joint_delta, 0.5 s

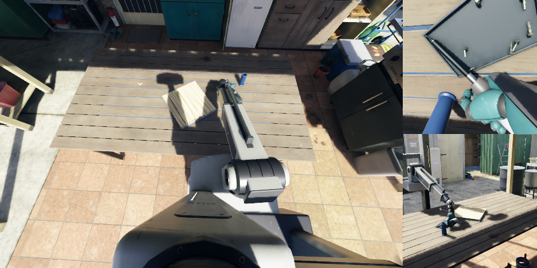R joints -5 66 159 -52 -36 -92, 779 -65 45, 75 -66 -8, 7 20 -98, 0, tips 35 65 102, 18 32 74, 5 29 74, -8 26 68, -20 27 69. Torso joints 690. Base. Camera 10 173 884, 36 1 -93, 3 -100 0

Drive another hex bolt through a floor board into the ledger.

R474470506243450758500t498503499i501500500m500500500r499502485l501500478 B500500500
